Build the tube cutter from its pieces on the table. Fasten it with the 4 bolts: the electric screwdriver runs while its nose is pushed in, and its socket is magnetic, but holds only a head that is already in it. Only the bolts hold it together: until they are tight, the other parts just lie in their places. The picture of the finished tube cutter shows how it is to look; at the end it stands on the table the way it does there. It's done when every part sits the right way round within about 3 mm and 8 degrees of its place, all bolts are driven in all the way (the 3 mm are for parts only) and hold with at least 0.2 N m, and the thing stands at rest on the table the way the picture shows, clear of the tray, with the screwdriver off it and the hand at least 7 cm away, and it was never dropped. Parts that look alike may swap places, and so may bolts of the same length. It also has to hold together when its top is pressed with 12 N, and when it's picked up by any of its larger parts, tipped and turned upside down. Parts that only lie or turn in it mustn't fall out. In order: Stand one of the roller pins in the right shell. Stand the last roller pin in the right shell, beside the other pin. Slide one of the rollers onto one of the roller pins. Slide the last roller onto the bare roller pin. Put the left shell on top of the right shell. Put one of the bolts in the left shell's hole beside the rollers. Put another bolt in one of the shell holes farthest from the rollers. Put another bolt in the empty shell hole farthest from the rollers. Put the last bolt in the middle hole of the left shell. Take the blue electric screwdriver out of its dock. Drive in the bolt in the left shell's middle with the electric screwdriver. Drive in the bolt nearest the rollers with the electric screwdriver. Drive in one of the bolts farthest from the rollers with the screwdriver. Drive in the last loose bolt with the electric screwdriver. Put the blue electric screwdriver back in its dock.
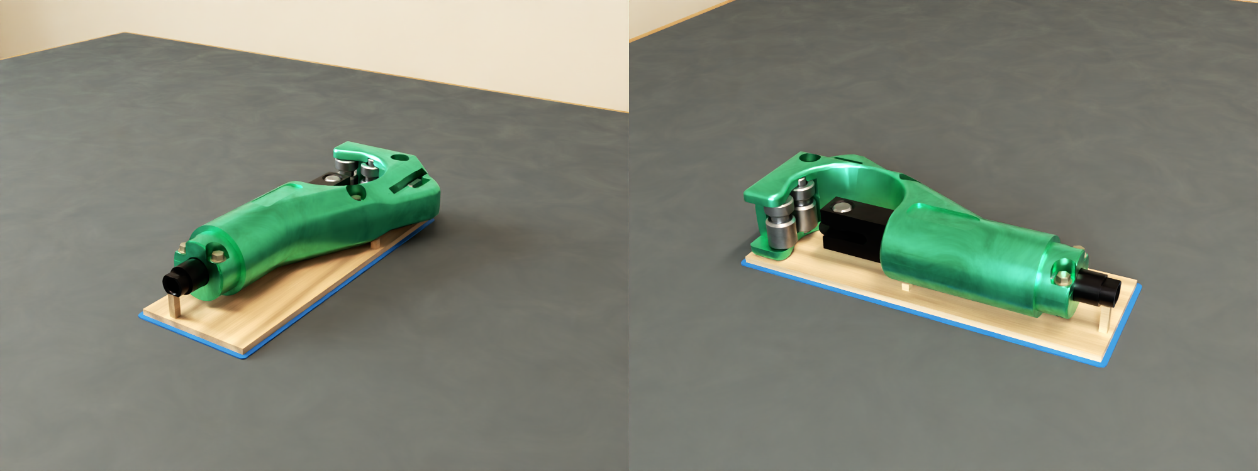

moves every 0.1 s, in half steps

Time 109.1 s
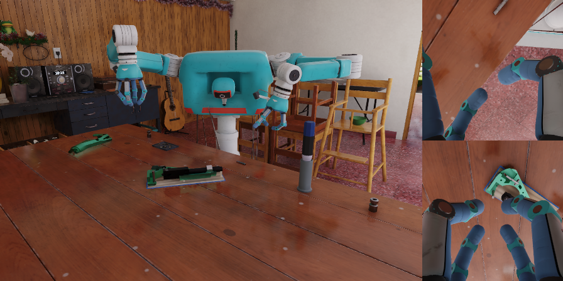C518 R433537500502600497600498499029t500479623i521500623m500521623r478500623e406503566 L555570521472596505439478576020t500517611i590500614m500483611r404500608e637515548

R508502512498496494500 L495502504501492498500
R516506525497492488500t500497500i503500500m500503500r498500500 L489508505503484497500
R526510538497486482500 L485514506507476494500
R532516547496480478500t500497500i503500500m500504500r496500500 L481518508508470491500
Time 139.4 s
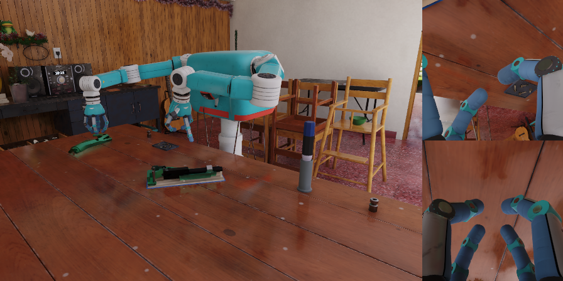C518 R369583574502600498598499519030t500479623i521500623m500522623r479500623e396525641 L468570520484596524419501442020t500516611i594500610m500483611r404500608e543527480

R514494463500492500500 L531496491498492501500
R509496472500494500500 L521496494500494500500
R505498482500496500500 L509498495500496500500
R504498491 L504498499
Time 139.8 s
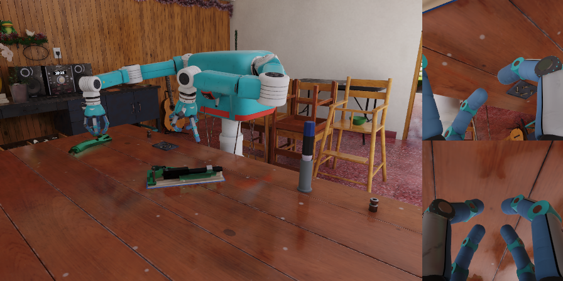C518 R371583568502600499597498523030t500479623i521500623m500522623r479500623e399525635 L473570519483596523421501438020t500516611i594500610m500483611r404500608e548527479

R503496497 L506496500500498500500
R503496497 L506496500
R503496495500498500500 L504498499
R503498495 L504498499
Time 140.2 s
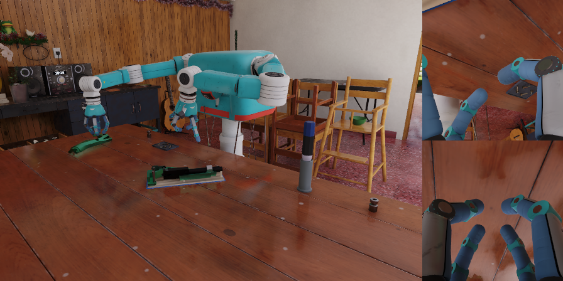C518 R372582568502600498597498523030t500479623i521500623m500522623r479500623e400525635 L473570519483596523422501438020t500516611i594500610m500483611r404500608e548526479

R503498497
R501496502 L501498502 B500500500
hold
L502494508
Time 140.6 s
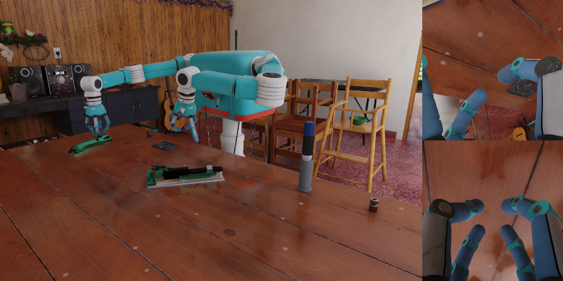C518 R371582572502600498598499521030t500479623i521500623m500522623r479500623e401525638 L473570521483596523420501440020t500516611i594500610m500483611r404500608e546527479

R507498481500496500500 L508498493500496500500
R507498481 L510500491
R504494501 L505496503
R496496516500502500500 L496494507500502500500
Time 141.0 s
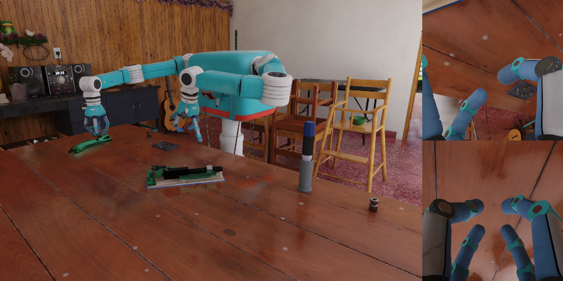C518 R373582566502600499597499525030t500479623i521500623m500522623r479500623e401524633 L475570519482596523423501437020t500516611i594500610m500483611r404500608e550526478

R496500514 L493498504
R500498506500502500500 L496498501500502500500
R501496504
hold
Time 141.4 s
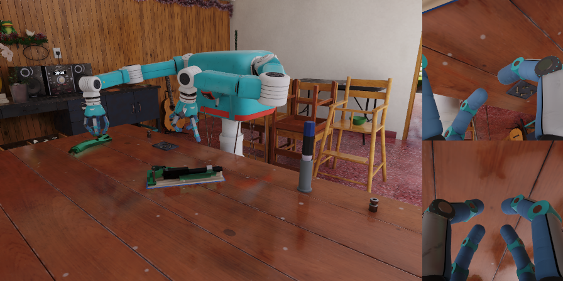C518 R372582568502600499597498524030t500479623i521500623m500522623r479500623e400525634 L473570519483596523422501438020t500516611i594500610m500483611r404500608e549526479

L501498502
hold
hold
R503496503
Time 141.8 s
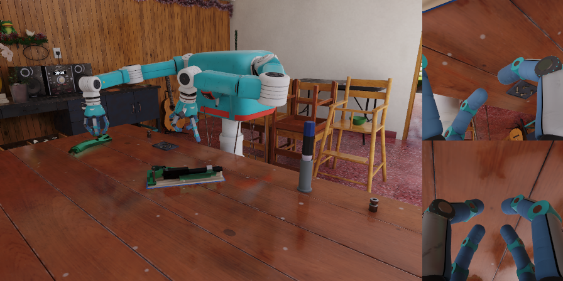C518 R372582568502600499597498524030t500479623i521500623m500522623r479500623e400525634 L473570519483596523422501438020t500516611i594500610m500483611r404500608e548527479

hold
hold
hold
hold
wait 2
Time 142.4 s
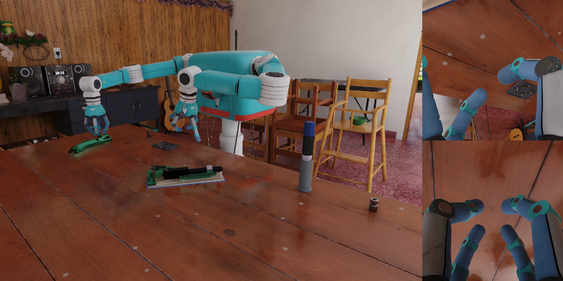C518 R372582568502600499597498524030t500479623i521500623m500522623r479500623e400525635 L473570519483596523422501438020t500516611i594500610m500483611r404500608e548527479

hold
hold
hold
hold
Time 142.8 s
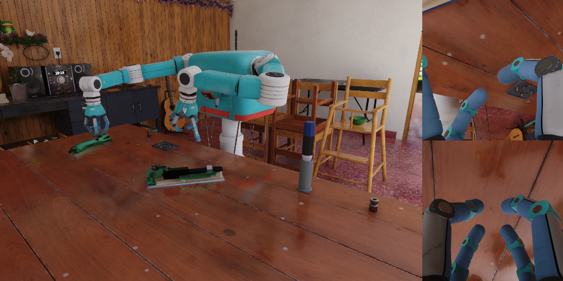C518 R372582568502600499597498524030t500479623i521500623m500522623r479500623e400525635 L473570519483596523422501438020t500516611i594500610m500483611r404500608e548527479

hold
hold
hold
hold
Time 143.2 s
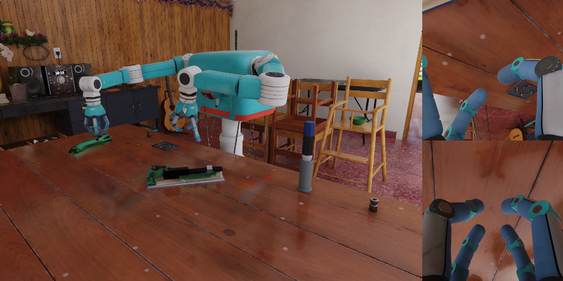C518 R372582568502600499597498524030t500479623i521500623m500522623r479500623e400525635 L473570519483596523422501438020t500516611i594500610m500483611r404500608e548527479

hold
hold
hold
hold
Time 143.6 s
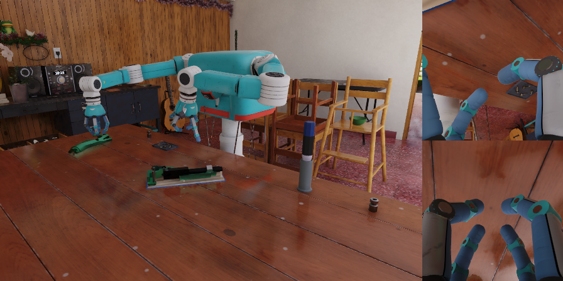C518 R372582568502600499597498524030t500479623i521500623m500522623r479500623e400525635 L473570519483596523422501438020t500516611i594500610m500483611r404500608e548527479

hold
R500496500
hold
Lt500502501i502500498m500499502
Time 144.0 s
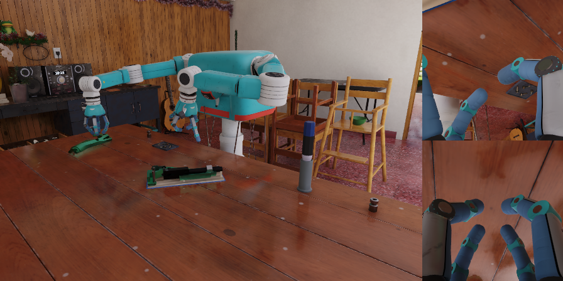C518 R371582568502600499597498524030t500479623i521500623m500522623r479500623e400525634 L473570519483596523422501438020t500516611i594500610m500483611r404500608e548527479

Lt500511508i498500502m500490508r505500504
Lt500529514i489500508m500470515r513500510
Lt500543512i482500511m500458512r520500513
Lt500542503i482500510m500456503r519500511
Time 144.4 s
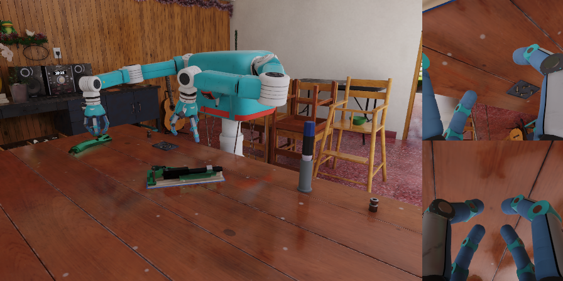C518 R371582568502600499597498524030t500479623i521500623m500522623r479500623e400525634 L473570519483596523422501438074t500544626i585500618m500457626r415500617e548527479

Lt500528497
Lm500485497
Lm500494498
Lr501500500
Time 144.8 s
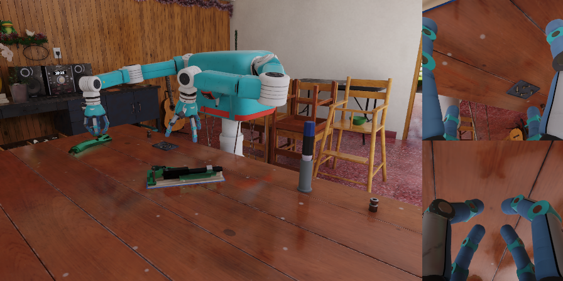C518 R371582568502600499597498524030t500479623i521500623m500522623r479500623e400525634 L473570519483596523422501438126t500572623i573500623m500428624r427500623e548527479

hold
hold
hold
hold
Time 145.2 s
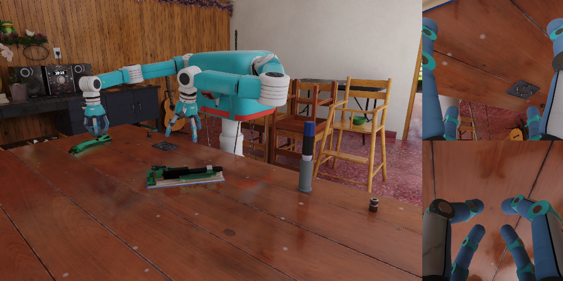C518 R371582568502600499597498524030t500479623i521500623m500522623r479500623e400525635 L473570519483596523422501438126t500573623i573500623m500427623r428500623e548527479

hold
hold
hold
hold
